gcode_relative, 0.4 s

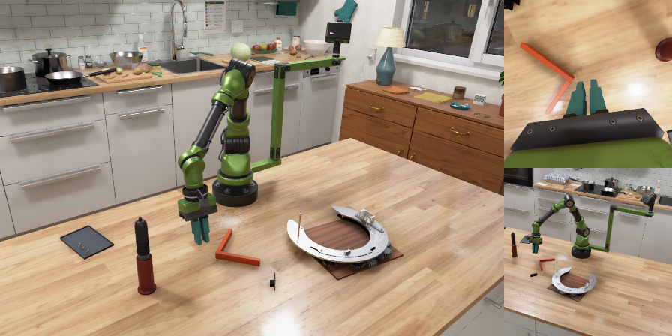R 258 -300 75, 18 1 -98, -9 -100 -3, 12. Camera 1101 -796 747, -71 56 -42, 61 79 3

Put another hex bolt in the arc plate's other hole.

G91 G1 X-52.5 Y-54.1 Z1.3 A0.0 B2.4 C-18.5 S11.8
